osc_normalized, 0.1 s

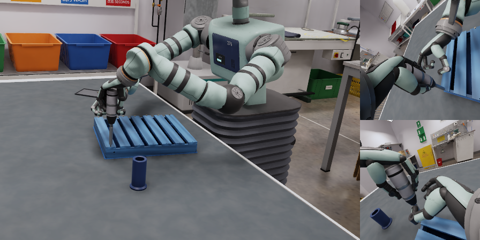R 651 181 136, 8 91 -40, 100 -9 0, 28, tips 13 11 91, 13 68 92, 6 36 63. L 655 199 165, 2 -4 -100, -64 76 -4, 26, tips 13 -17 104, 20 -55 106, 5 -56 105. Base. Camera 1027 1291 567, -46 -82 -35, -88 46 9

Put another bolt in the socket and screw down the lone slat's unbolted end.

[0.005, 0.038, -0.020, 0.000, 0.000, 0.000, 0.29, 0.000, 0.000, 0.000, 0.000, 0.000, 0.000, 0.000, 0.000, 0.000, -0.001, -0.001, -0.006, 0.000, 0.000, 0.000, 0.74, 0.000, 0.000, 0.000, 0.000, 0.000, 0.000, 0.000, 0.000, 0.000, 0.000, 0.000, 0.000]
